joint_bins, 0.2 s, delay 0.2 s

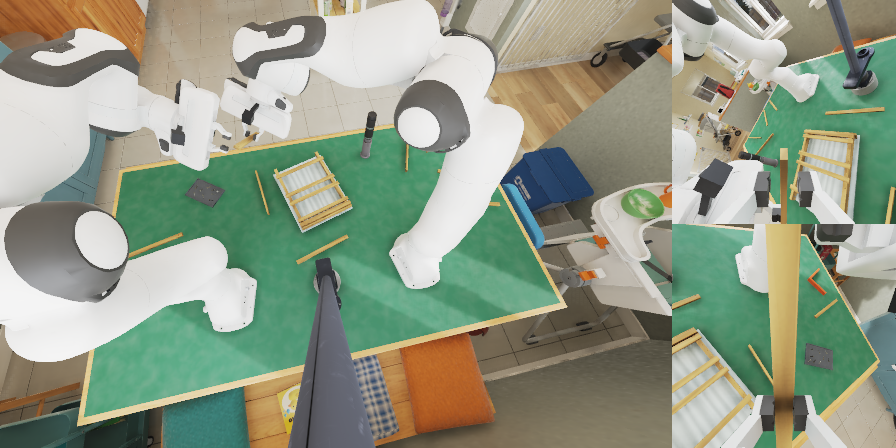R joints 32 15 9 104 47 68 -140, 452 141 335, -45 55 -71, 43 83 37, 14. L joints -17 -25 12 143 59 108 -181, 364 192 413, -42 -84 -35, -46 53 -71, 22. Camera -105 -11 887, 35 -7 -93, -21 -98 0

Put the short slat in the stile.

128 128 128 130 127 127 130 1 122 142 124 118 108 125 137 202
